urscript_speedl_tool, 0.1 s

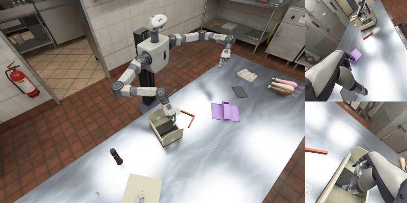R 77 926 645, 0 100 -1, 50 0 -87, 50, tips 15 2 125, 15 91 126, 6 45 63, -10 43 56, -22 42 51. L 574 846 1165, -8 98 -16, 43 18 88, 67, tips 15 9 124, 15 -103 125, 6 -43 74, -10 -40 66, -21 -39 60. Base. Camera 1075, -5 75 66, 100 7 0

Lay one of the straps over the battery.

speedl(in_tool([-0.015, -0.004, 0.075, 0.00, 0.00, 0.00]), a=5) # right
rq_move(162) # right
set_thumb([0.000, 0.000, 0.000]) # right
set_index([0.000, 0.000, 0.000]) # right
set_middle([0.000, 0.000, 0.000]) # right
set_ring([0.000, 0.000, 0.000]) # right
set_little([0.000, 0.000, 0.000]) # right
speedl(in_tool([0.000, 0.000, 0.000, 0.00, 0.00, 0.00]), a=5) # left
rq_move(78) # left
set_thumb([0.000, 0.000, 0.000]) # left
set_index([0.000, 0.000, 0.000]) # left
set_middle([0.000, 0.000, 0.000]) # left
set_ring([0.000, 0.000, 0.000]) # left
set_little([0.000, 0.000, 0.000]) # left
set_base([0.000, 0.000, 0.00])
